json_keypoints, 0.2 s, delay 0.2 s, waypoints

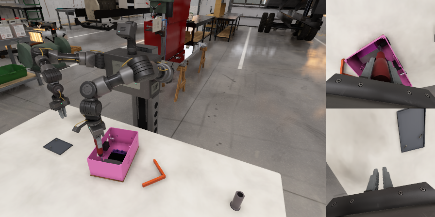R 439 -310 121, 0 0 -100, 100 0 0, 12. L 589 143 194, 0 2 -100, -50 -87 -2, 35. Base. Camera 1080 709 838, -78 -35 -53, -43 90 4
{"right": {"points": [438.8, -310.3, 241.4, 423.1, -310.4, 121.3, 455.3, -310.4, 121.4]}, "left": {"points": [589.2, 140.6, 314.3, 575.9, 119.0, 193.9, 603.1, 166.4, 194.8]}, "base": [0.0, 0.0, 0.000]}

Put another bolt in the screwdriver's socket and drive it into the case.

{"right": {"points": [439.1, -310.1, 240.7, 423.4, -310.1, 120.6, 455.6, -310.1, 120.7]}, "left": {"points": [588.0, 140.0, 313.1, 577.8, 124.4, 192.7, 598.6, 161.0, 193.6]}, "base": [0.0, 0.0, -0.001]}
